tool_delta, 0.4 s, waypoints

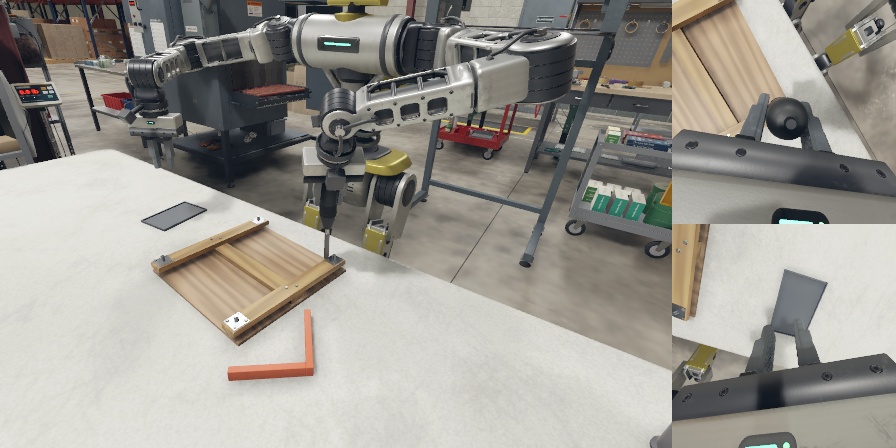R -422 309 845, 0 100 0, -100 0 0, 24. L -4 300 652, -8 90 44, 99 0 17, 36. Base. Camera 481, 2 48 88, 100 -4 0

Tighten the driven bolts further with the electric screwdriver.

R500500501 L498500501500499500490 B500500500
